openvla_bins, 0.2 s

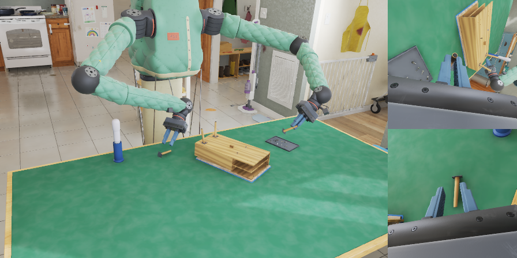R -125 64 1556, -37 86 -35, -89 -21 41, 30. L 486 -15 1563, -68 73 -9, -65 -65 -41, 8. Base. Camera 766, 2 -91 -42

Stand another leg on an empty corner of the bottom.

128 128 128 128 128 128 70 99 133 101 86 159 117 0 128 128 128
